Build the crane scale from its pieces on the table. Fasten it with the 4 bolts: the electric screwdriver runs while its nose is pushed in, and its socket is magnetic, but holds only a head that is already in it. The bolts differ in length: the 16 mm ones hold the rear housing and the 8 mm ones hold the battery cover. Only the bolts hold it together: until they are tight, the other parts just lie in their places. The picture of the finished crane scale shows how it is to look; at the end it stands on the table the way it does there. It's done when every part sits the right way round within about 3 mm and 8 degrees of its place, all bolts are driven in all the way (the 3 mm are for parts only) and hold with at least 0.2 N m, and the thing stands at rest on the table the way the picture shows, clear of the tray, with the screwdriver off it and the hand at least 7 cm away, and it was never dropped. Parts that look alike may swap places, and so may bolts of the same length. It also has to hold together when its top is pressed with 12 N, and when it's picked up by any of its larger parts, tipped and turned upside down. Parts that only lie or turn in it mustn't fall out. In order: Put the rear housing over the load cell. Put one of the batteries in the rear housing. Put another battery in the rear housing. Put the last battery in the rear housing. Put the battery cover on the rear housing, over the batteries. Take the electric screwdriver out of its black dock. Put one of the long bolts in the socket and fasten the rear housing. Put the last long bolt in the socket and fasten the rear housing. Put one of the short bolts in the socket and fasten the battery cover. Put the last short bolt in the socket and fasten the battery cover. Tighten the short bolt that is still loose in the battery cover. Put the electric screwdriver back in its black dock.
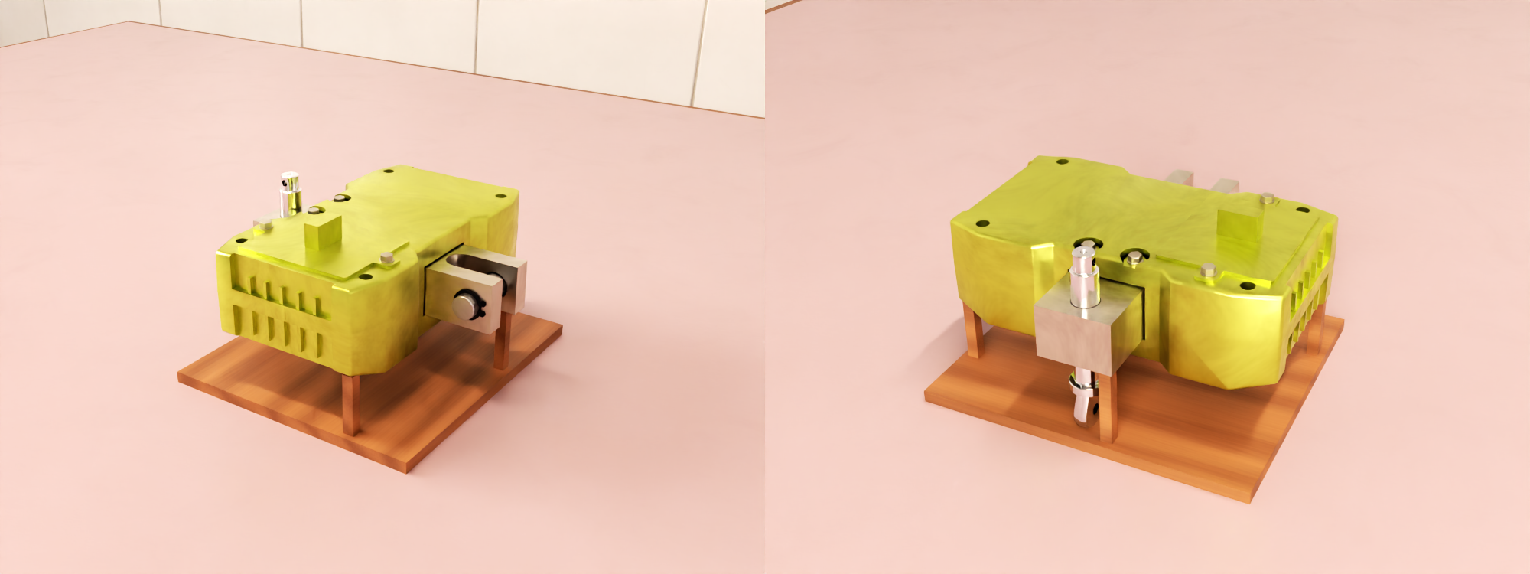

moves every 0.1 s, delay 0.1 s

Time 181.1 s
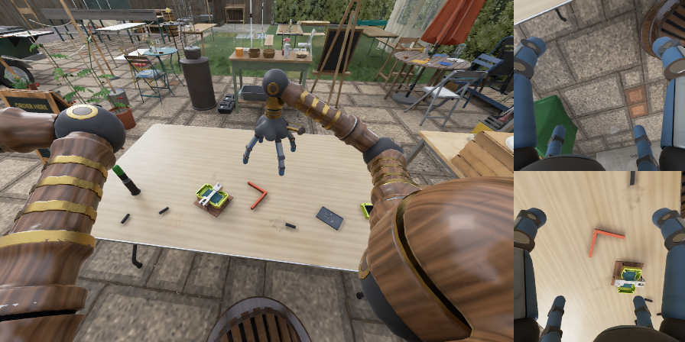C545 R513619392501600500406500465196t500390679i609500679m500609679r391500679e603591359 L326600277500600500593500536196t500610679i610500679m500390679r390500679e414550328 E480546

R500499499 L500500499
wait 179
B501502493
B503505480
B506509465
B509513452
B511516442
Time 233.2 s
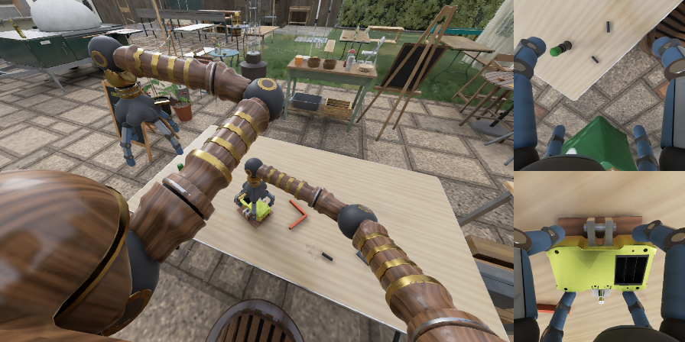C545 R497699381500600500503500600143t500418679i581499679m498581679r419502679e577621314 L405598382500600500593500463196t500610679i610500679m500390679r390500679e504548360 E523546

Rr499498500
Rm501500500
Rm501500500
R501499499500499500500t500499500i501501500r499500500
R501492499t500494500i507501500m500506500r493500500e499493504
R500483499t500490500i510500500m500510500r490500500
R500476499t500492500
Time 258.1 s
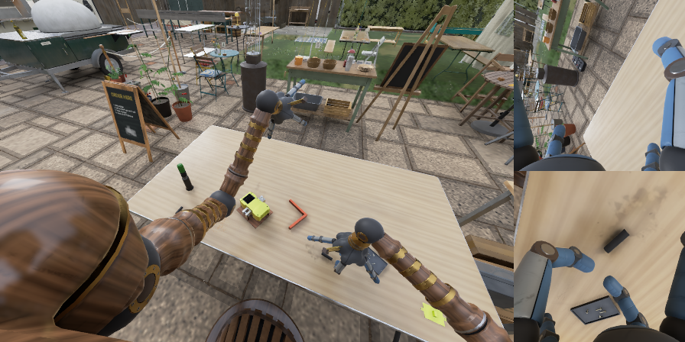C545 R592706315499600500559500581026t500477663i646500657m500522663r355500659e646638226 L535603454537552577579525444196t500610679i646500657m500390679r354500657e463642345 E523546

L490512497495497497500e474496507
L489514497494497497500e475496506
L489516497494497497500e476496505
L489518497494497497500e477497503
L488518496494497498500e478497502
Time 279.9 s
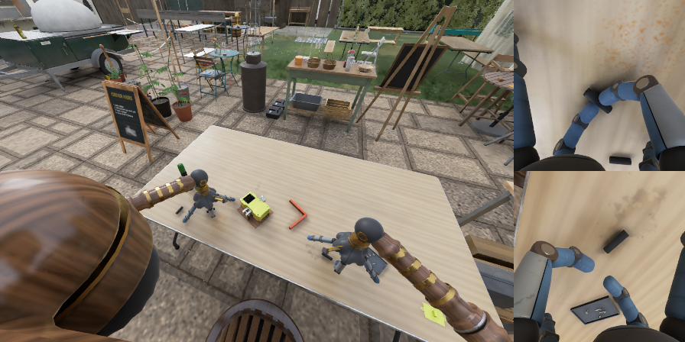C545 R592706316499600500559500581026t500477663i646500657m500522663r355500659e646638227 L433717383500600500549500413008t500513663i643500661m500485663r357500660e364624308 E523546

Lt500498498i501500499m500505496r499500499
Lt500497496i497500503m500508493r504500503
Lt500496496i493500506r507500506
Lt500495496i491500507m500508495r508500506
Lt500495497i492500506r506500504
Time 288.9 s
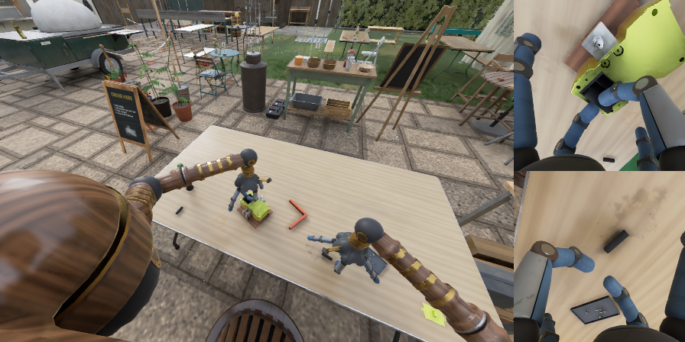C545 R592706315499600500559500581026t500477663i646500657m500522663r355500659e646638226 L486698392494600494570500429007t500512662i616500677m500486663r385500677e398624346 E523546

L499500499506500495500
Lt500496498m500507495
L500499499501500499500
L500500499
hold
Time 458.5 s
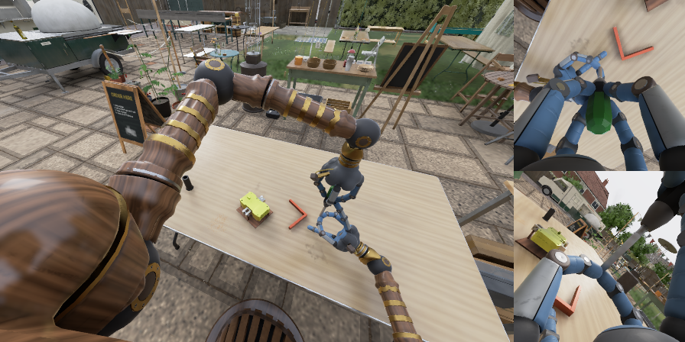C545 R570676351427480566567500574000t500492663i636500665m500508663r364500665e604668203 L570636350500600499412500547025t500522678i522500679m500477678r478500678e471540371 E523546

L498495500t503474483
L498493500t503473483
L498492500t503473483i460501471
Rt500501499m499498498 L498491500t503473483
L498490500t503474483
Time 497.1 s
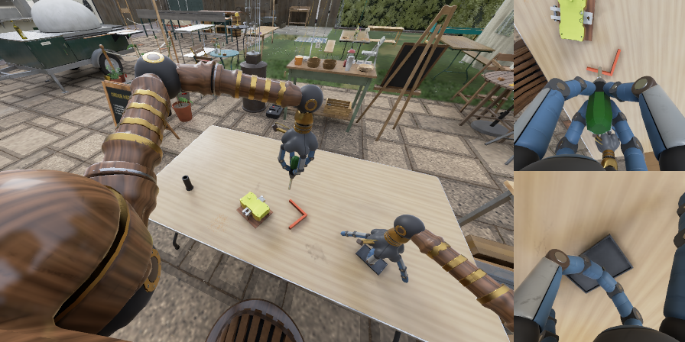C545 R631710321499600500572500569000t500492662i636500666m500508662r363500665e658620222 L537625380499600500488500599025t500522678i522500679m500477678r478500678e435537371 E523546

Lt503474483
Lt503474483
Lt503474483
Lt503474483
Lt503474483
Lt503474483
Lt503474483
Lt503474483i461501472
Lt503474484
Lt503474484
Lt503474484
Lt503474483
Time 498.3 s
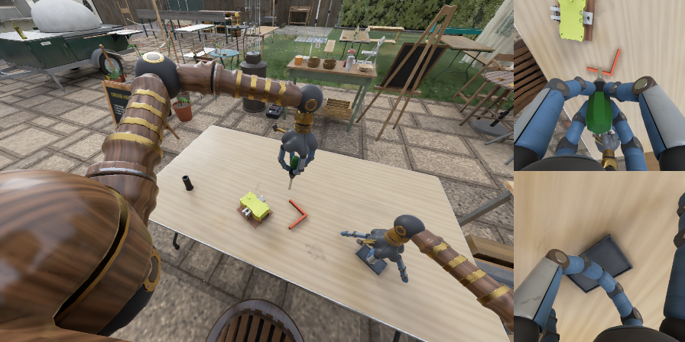C545 R631710321499600500572500569000t500492662i636500666m500508662r363500665e658620222 L537625380499600500488500599025t500522678i522500679m500478678r478500678e435537371 E523546

Lt503474483
Lt503474483
R498498500 Lt503474483
R494490502 Lt503474483
R489479505 Lt503474484
R484468508i501500499 Lt503474484
R480460510e506488519 Lt503474483
R477456511 Lt503474483
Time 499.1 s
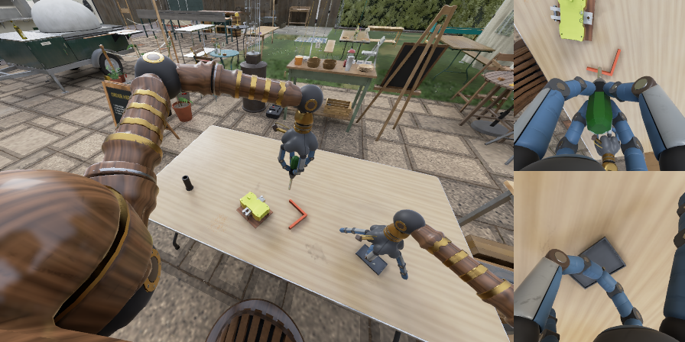C545 R627702323499600500572500569000t500492662i636500666m500508662r363500665e659618224 L537625380499600500488500599025t500522678i522500679m500478678r478500678e435537371 E523546

R477456511501500501500 Lt503474483
R476460511503500504500e503490514 Lt503474484
R475466511506499507500 Lt503474484
R474475511510499511500 Lt503474484
R473483510515499516500 Lt503474483
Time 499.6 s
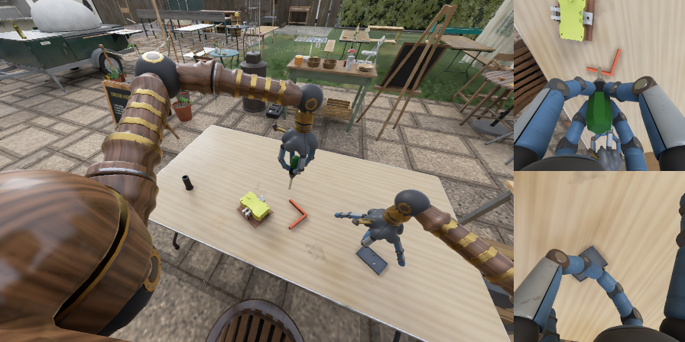C545 R614680329495600505572500570000t500492662i637500665m500508662r363500665e661612231 L537625380499600500488500599025t500522678i522500679m500478678r478500678e435537371 E523546

R472491510520499522500 Lt503474483
R472497511523499526500e470550449 L500498498t503474483
R471500512526499527500 L507498492t503474484
R471501513527499528500r500500499 L516500484t503474484
R471503513527499528500 L525501476t503474484e529501502
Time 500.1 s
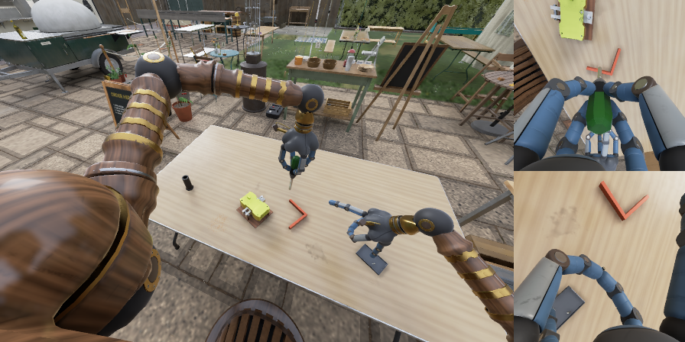C545 R598675337457582538569503572000t500493662i637500665m500508662r364500665e649634209 L539625379500600500488500599025t500522678i522500679m500478678r478500678e436537372 E523546

R472504513526500527500e443548473 L530501471t503474483r538499473
R472503513525500525500r499500500e458531483 L532501470t503474483
R473503513524500524500e468522493 L532501470t503474483
R473505513524500524500e465525503 L531502471499500500500t503474484i460502472
R473505513524500524500e458530513 L529503471t503474484
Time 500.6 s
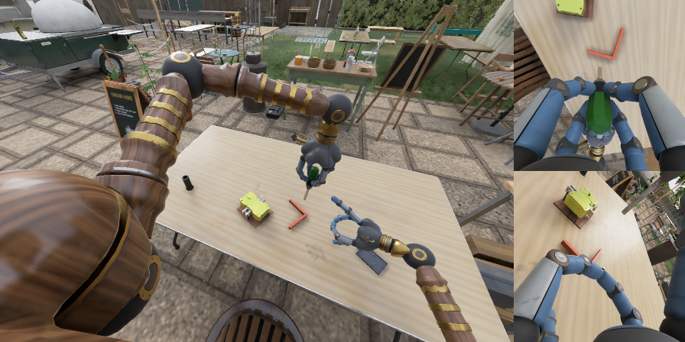C545 R581675345428528564567502575000t500493662i637500665m500508662r362500665e624656196 L555626364499600500488500599025t500522678i522500679m500478678r478500678e454537372 E523546

R476504511521501521500r500500499e456529519 L524504475500500500500t503474483i461502472
R482502508515501516500r499500499e462523519 L516504482t503474483
R488501504509500510500r500500499e479512515 L510504488t503474483
R492500502504500504500e498502508 L506505491t503474484
Rr501500501 L505506494t503474484
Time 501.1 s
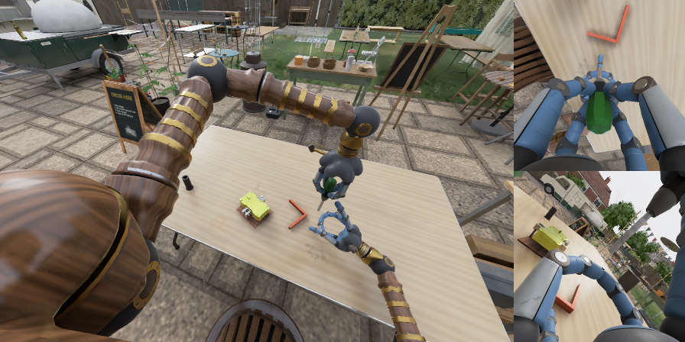C545 R571675351427481566567500574000t500493662i637500665m500508662r363500665e605668203 L568629353498600499488500599025t500522678i522500679m500478678r478500678e468539371 E523546

L504506495t503474483
R498499499 L503504496t503474483
L501502497t503474483
L499500498t503474483
Lt503474483
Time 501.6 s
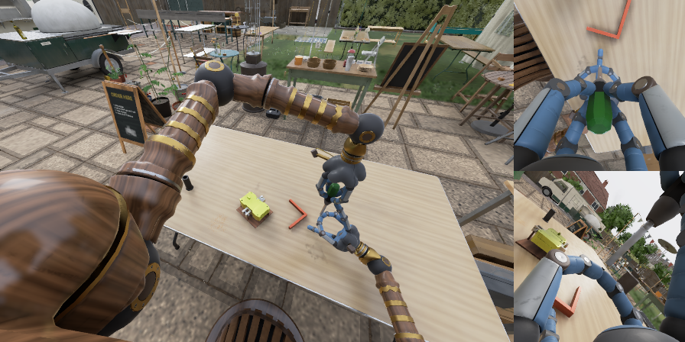C545 R570675351427480566567500574000t500493662i637500665m500508662r364500665e605667203 L570633351499600499488501599025t500522678i522500679m500478678r478500678e471541371 E523546

R498499500 Lt503474483
L499498499t503474483
Lt503474483
R499499499 Lt503474483
Lt503474483
Lt503474483
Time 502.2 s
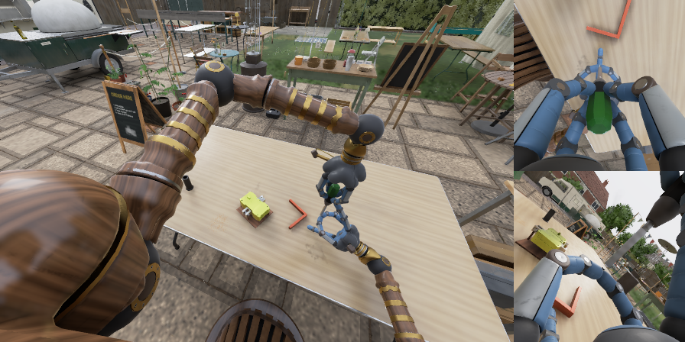C545 R570675351427480566567500574000t500493662i637500665m500508662r364500665e606667203 L570633351499600499488501599025t500522678i522500679m500478678r478500678e471541371 E523546

Lt503474483
Lt503474483
Lt503474483
Lt503474483i461501472
Lt503474483
Lt503474484
Lt503474484
Lt503474484
Lt503474483
Lt503474483
Lt503474483
Lt503474484
Lt503474484
Lt503474484
Lt503474483
Lt503474483r538500473
Lt503474483
Lt503474484
Lt503474484
Lt503474484i460501472
Lt503474484
Lt503474484
Lt503474483
Lt503474483
Lt503474483
L498500500t503474483
L498501500t503474484
L498501499t503474484
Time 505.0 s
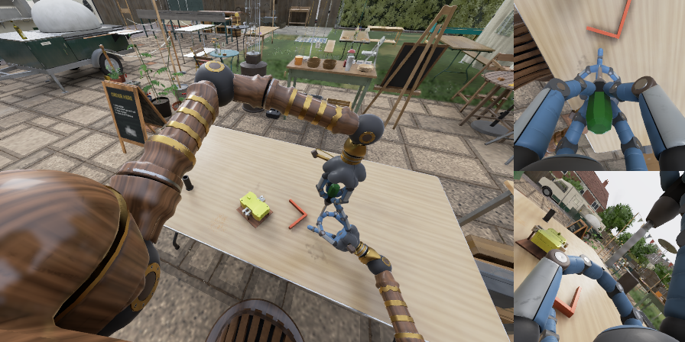C545 R570675351427480566567500574000t500493662i637500665m500508662r364500665e606667203 L570633351499600499488501599025t500522678i522500679m500478678r478500678e471542371 E523546

L498501499t503474484
L498501499t503474484
L498500499t503474484r538499473
L498500499t503474484
L498500499t503474484
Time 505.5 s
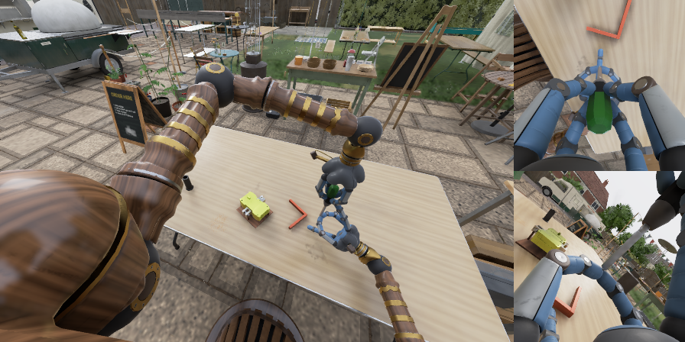C545 R570675351427480566567500574000t500493662i637500665m500508662r364500665e606667203 L570635351499600499488501599025t500522678i522500679m500478678r478500678e471542371 E523546

L498501499t503474484
Lt503474484
L499498499500499500500t503474483i461502472
L499495499500497500500t503474483
L498495499500490500500t503474484e501496499
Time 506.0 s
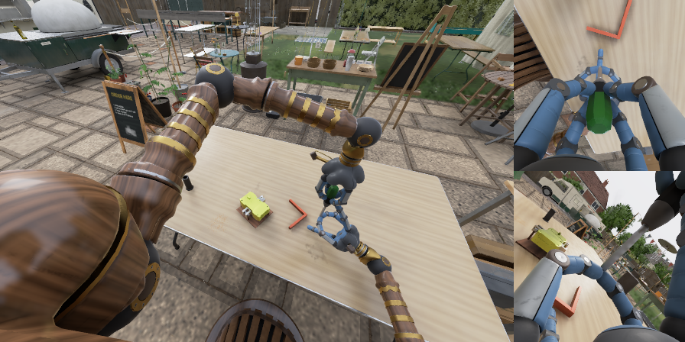C545 R570675351427480566567500574000t500493662i637500665m500508662r364500665e605667203 L570635350499600499487501599025t500522678i522500679m500478678r478500678e471543371 E523546

L498497499500484500500t503474484
Rm500499499 L499501499500488500500t503474484
L499503500500495500500t503474484
L499499500500498500500t503474484
L498496500500496500500t503474484i461501473
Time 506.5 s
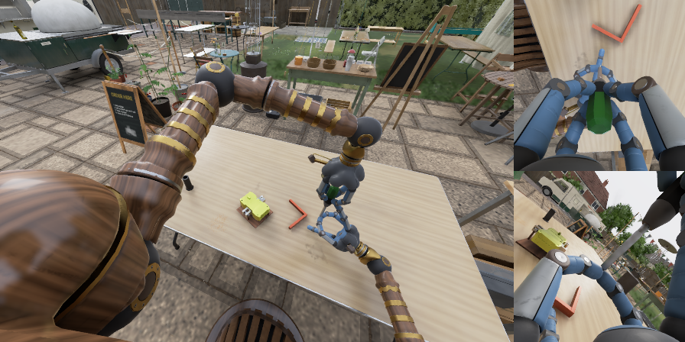C545 R570675351427480566567500574000t500493662i637500665m500508662r364500665e605667203 L570635350499600499469501595025t500522678i522501679m500478678r478500678e471542371 E523546

L498496499500489500500t503474484e500496499
L498498499500484500500t503474484i460501472
L498500499500488500500t503474484
L499502499500495499500t503474484
L499499499500498499500t503474484
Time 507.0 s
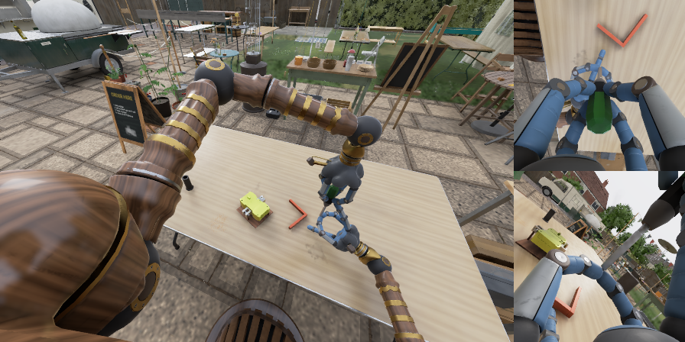C545 R570675351427480566567500574000t500493662i637500665m500508662r364500665e606667203 L570635350499600498452501588025t500522678i522500679m500478678r478500678e471540371 E523546

L498495499500496500500t503474484i461501472r538500473
L498495499500489500500t503474484i460501472e502496499
L499498499500485500500t503474484
L499501499500489500500t503474484
L498502500500495500500t503474484
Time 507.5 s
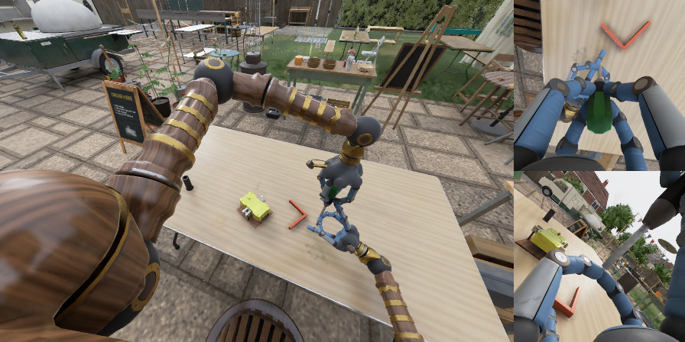C545 R570675351427480566567500574000t500493662i637500665m500508662r364500665e605667203 L570635350499600499440501580025t500522678i522500679m500478678r478500678e471540371 E523546

L498499500500497500500t503474484
L499496499500496500500t503474484
L499495499500489500500t503474484e501496498
L499497499500484500500t503474484
L498501499500489500500t503474484
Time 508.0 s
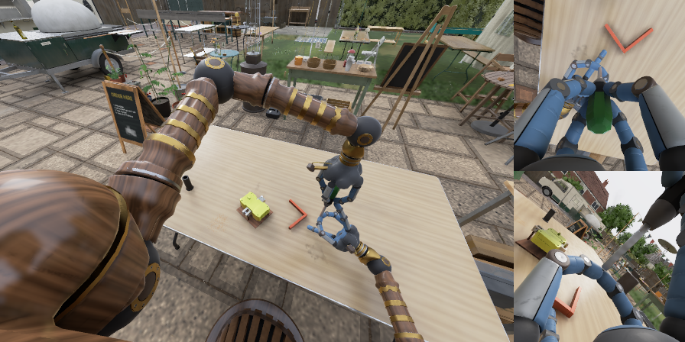C545 R570675351427480566567500574000t500493662i637500665m500508662r364500665e606667203 L570634350499600498427501569025t500522678i522500679m500478678r478500678e471538370 E523546

L498502500500495500500t503474484
Rm501499499 L498499500500497500500t503474484
L499496499500496499500t503474483i460501471
L499496499500490499500t503474484e501496499
L498498499500485500500t503474484
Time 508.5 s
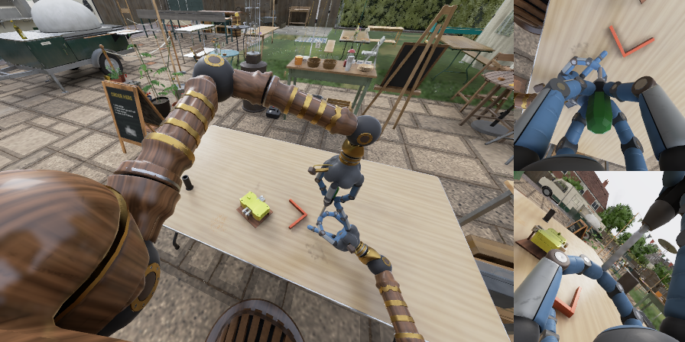C545 R570675351427480566567500574000t500493662i637500665m500508662r364500666e606667203 L570634350500600498421501561025t500522678i522500679m500478678r478500678e471538370 E523546

L499501499500488500500t503474484i460501472
L499503500500495500500t503474484
Lt503474484m500537475
Lt503474483i461501472
L498497499t503474483
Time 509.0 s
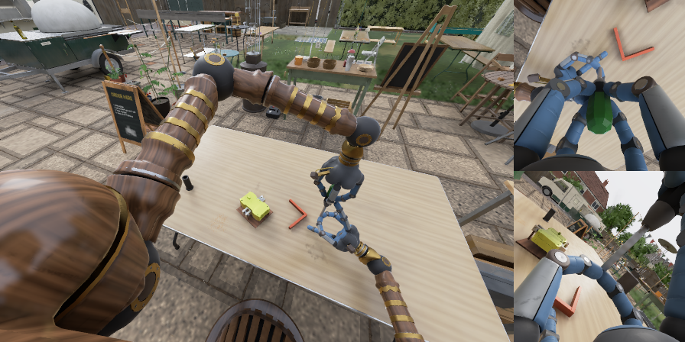C545 R570675351427480566567500574000t500493662i637500665m500508662r364500666e605667203 L570635350500600498412501547025t500522678i522500679m500478678r478500678e471537370 E523546

L498495499t503474484
L498494500t503474484i460501472
L498492500t503474484i460501471
L498490500t503474483
L497489500500499500500t503474483
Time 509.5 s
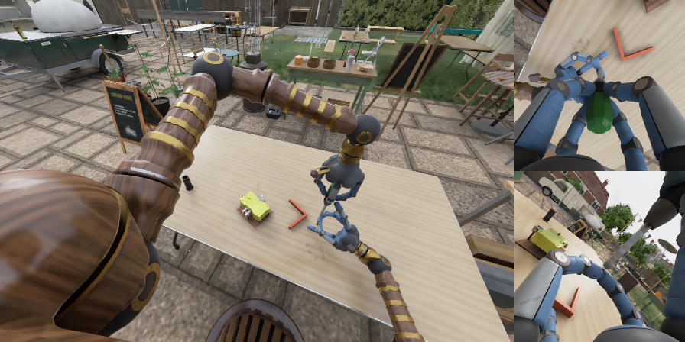C545 R570675351427480566567500574000t500493662i637500665m500508662r364500666e606667203 L570633351500600498412501548025t500522678i522500679m500478678r478500678e471536370 E523546

L496489501t503474484e498493498
L495490501t503474484
Rm500499499 L493491502t503474484
L490493503t503474484
L487494504t503474484
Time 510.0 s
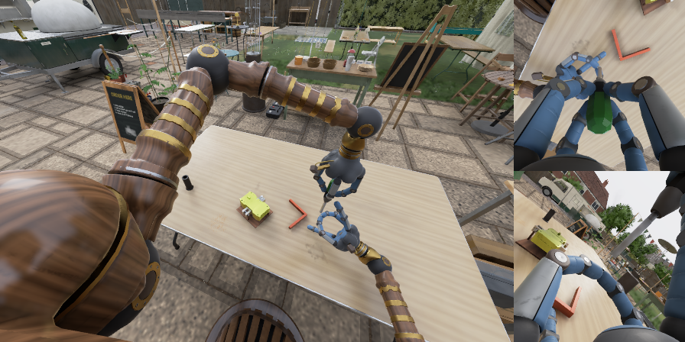C545 R570675351427480566567500574000t500493662i637500665m500508662r364500666e606667203 L568628352500600498412501547025t500522678i522500679m500478678r478500678e468533369 E523546

L486495503t503474484
L491496501t503474484
Lt503474483
L499498500t503474483
Lt503474484
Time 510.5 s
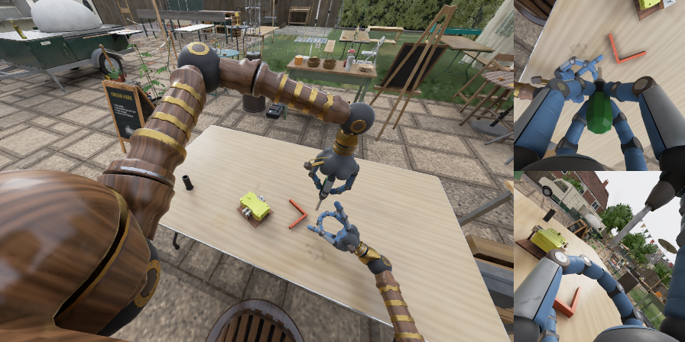C545 R570675351427480566567500574000t500493662i637500665m500508662r364500666e606667203 L564627353500600498412501547025t500522678i522500679m500478678r478500678e464532370 E523546

Lt503474484
Lt503474484
Lt503474483
Lt503474483
Lt503474484
Lt503474484
Lt503474484
Rm499499499 Lt503474483
Lt503474483
Lt503474484
Lt503474484
Lt503474484
Rm500499500 Lt503474483
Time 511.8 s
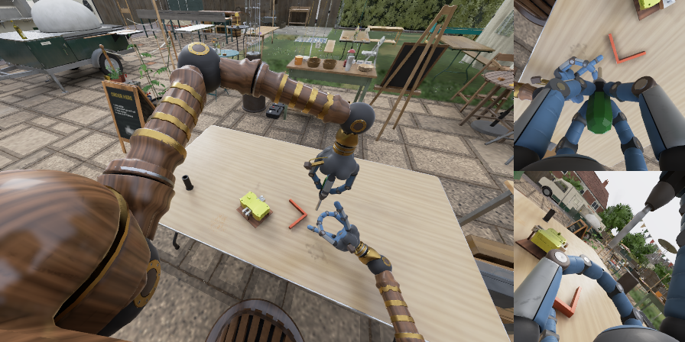C545 R570675351427480566567500574000t500493662i637500665m500508662r364500666e606667203 L564627353500600498412501547025t500522678i522500679m500478678r478500678e464532370 E523546

Lt503474483
Lt503474484r538499473
Lt503474484
Lt503474484
Lt503474484
Lt503474484
L500500498500510500500t503474483e503503501
